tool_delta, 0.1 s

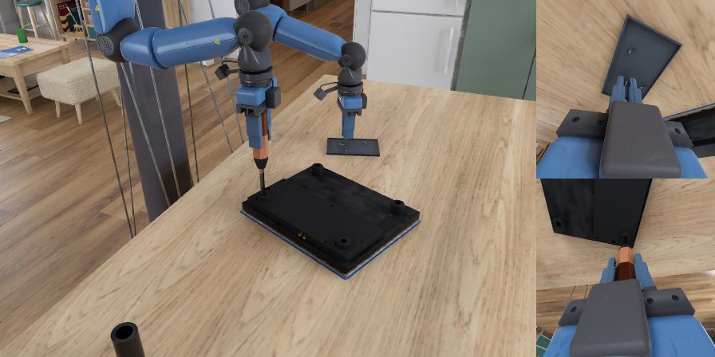R -33 443 888, 1 100 0, -42 0 -91, 31. L 208 597 1209, 1 100 0, 7 0 -100, 9. Base. Camera 638, -2 52 85, 100 4 0

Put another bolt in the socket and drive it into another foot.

R499500506500500500469 L500500500500500500501 B500500500
